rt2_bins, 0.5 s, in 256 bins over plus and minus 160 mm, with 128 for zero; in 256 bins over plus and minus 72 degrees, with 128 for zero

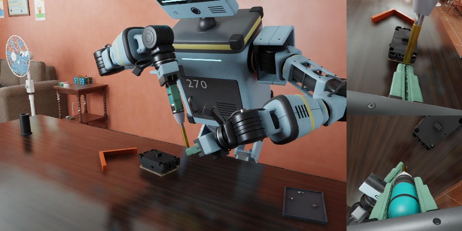R 497 107 213, 5 35 -94, -70 -66 -28, 35. L 506 163 92, -14 -85 -51, -99 16 0, 2. Base. Camera 1237 604 414, -80 -55 -25, -57 82 -1

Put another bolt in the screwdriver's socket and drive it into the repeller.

0 128 127 128 128 128 128 255 128 128 128 128 129 128 125 128 128 128
